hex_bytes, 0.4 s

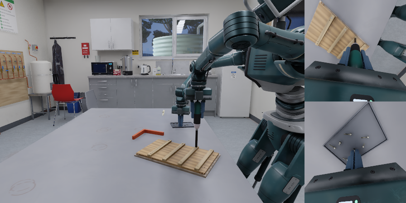R 178 389 1220, -1 100 0, 94 1 -35, 2. L 197 229 850, 0 100 0, 100 0 -8, 30. Base. Camera 404, 0 19 98, 100 1 0

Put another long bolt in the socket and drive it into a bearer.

7F57FB71D8008007F2FFF8107FD7AC800800800FFF800800800
